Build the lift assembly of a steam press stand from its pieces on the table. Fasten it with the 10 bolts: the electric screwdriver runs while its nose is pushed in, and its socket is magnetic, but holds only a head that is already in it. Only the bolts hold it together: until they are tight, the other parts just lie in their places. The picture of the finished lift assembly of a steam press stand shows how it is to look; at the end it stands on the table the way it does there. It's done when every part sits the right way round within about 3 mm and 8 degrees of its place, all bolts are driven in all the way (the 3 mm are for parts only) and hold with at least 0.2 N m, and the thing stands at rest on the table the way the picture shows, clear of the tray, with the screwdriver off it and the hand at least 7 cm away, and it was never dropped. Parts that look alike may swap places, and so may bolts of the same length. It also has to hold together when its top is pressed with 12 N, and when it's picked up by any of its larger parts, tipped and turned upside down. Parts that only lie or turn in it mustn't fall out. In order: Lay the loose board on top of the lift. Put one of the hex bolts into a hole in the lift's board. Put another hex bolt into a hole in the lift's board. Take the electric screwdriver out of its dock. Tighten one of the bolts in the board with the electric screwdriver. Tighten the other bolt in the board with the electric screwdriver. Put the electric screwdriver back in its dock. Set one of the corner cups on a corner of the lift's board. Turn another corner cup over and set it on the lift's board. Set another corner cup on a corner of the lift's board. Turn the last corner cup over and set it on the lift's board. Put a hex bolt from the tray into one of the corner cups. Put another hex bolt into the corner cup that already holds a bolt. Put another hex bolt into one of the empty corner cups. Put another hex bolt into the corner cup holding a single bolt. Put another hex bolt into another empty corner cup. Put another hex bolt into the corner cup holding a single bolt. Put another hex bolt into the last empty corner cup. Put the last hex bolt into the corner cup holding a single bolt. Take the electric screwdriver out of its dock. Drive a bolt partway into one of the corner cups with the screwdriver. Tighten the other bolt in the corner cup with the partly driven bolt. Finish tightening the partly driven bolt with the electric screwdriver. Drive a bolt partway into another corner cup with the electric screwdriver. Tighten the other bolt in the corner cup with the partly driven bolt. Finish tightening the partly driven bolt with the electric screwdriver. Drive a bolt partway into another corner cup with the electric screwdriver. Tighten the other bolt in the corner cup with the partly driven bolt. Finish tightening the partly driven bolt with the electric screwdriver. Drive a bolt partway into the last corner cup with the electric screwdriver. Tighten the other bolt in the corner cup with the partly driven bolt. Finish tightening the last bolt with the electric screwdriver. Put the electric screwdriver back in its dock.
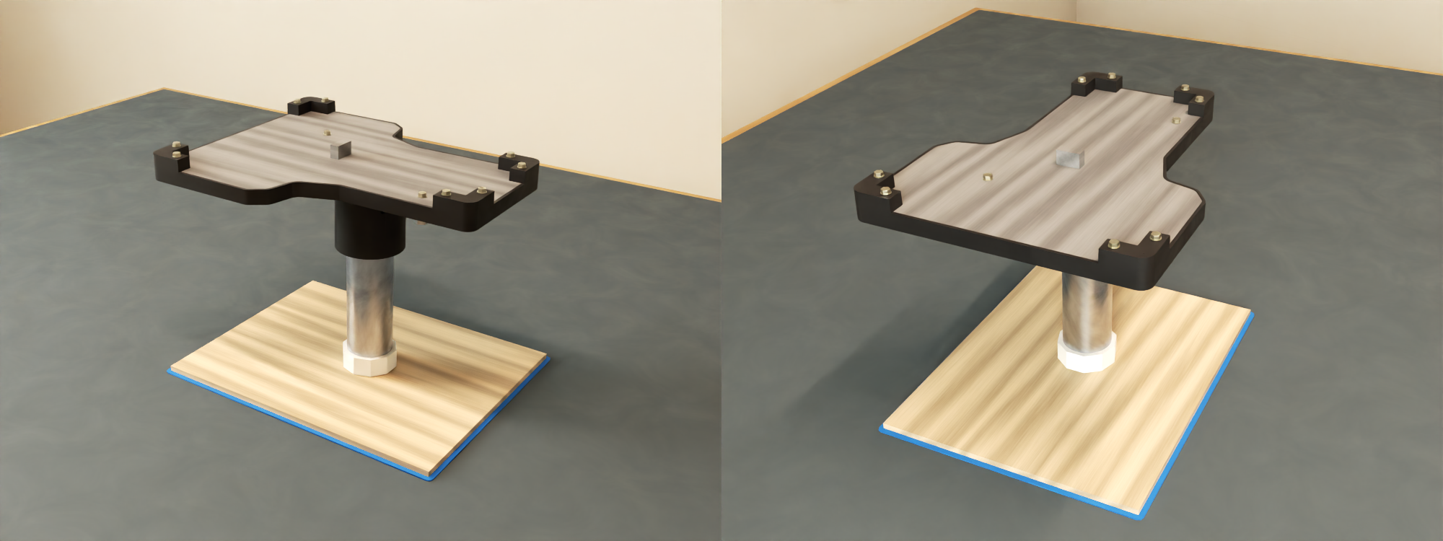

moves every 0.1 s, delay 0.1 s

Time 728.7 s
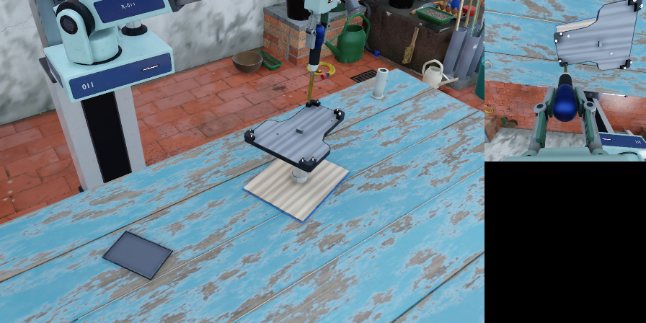C540 R548621521499600503427501432034e526572526

R500500500
R500498500
R501495500
R501491499
R501490499
R501493498
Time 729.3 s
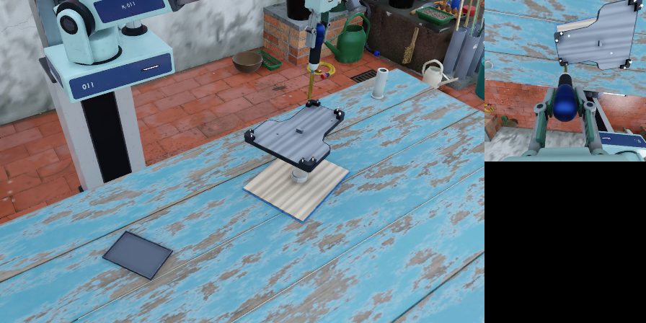C540 R548620521499600504427502432034e526571525

R502497497
R504499495
R505500495
R504500496
R502500498
